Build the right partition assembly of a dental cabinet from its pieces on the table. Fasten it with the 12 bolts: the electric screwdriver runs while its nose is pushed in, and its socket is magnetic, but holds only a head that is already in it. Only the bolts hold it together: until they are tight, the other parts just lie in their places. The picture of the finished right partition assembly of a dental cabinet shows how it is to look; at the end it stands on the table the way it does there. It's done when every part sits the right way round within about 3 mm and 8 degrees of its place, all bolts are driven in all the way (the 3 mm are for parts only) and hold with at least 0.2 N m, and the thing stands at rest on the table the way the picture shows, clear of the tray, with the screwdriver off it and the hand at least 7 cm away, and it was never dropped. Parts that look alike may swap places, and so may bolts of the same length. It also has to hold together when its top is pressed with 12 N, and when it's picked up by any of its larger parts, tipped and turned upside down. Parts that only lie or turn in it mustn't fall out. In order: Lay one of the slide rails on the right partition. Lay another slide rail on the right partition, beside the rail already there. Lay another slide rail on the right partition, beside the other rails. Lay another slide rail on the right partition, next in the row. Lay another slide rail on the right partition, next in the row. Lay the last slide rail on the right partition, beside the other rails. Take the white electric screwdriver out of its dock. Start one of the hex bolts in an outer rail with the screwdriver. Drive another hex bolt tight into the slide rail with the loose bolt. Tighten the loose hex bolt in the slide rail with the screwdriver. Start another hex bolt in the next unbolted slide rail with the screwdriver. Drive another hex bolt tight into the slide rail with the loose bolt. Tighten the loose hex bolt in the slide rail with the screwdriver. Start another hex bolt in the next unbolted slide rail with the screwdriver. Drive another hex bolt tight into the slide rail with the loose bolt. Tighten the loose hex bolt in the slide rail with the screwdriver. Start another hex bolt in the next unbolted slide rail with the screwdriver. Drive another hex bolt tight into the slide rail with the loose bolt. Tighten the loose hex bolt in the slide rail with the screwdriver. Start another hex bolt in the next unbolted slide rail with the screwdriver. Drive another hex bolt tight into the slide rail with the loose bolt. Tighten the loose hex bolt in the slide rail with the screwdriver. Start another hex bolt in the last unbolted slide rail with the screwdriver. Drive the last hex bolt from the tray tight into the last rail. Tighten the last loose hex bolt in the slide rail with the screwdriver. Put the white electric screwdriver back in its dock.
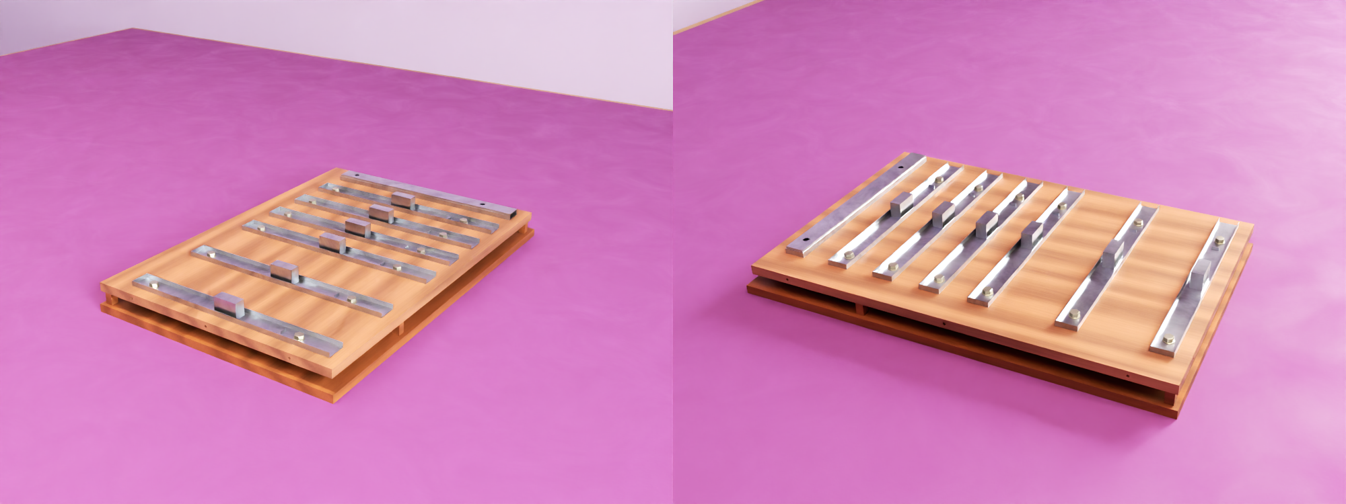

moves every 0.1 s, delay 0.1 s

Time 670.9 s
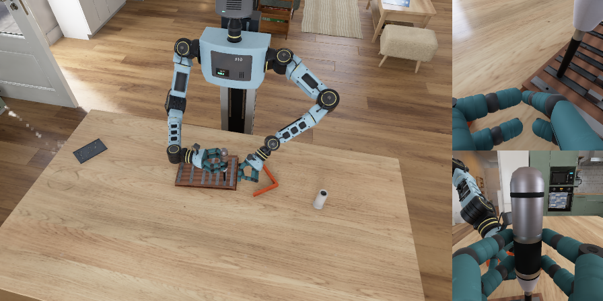C551 R499750438597499477477500403025t518479631i519521630m481521630r481479630e439746527 L519780434437560451439500579000t501500632i519487605m481487606r481513606e615715496

R499504501i501468483m501468484r501531485
Ri501468484m501468484r501531485
Ri501468484m501468484r501531485
Ri501468483m501468484r501531485
